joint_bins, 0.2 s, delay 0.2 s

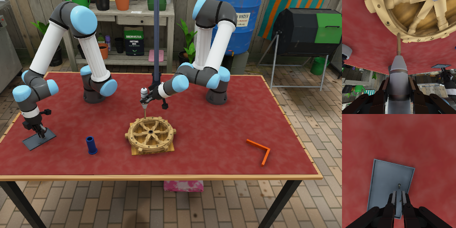R joints -43 10 129 138 90 -13, 464 -617 49, -1 0 -100, 50 86 -1, 10. L joints 25 6 119 117 41 -100, 327 -55 194, -40 -65 -65, 85 -53 1, 37. Camera 1388 25 1001, -76 5 -65, 3 100 4

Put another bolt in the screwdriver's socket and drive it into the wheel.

130 133 130 135 130 131 32 128 128 128 128 128 128 81
